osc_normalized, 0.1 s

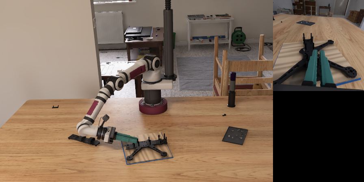R 445 -69 55, 0 97 -26, 100 -1 -3, 6. Camera 1703 94 830, -92 -10 -38, -9 99 -6

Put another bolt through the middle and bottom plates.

[0.000, 0.000, -0.016, 0.000, 0.000, 0.000, 1.00]
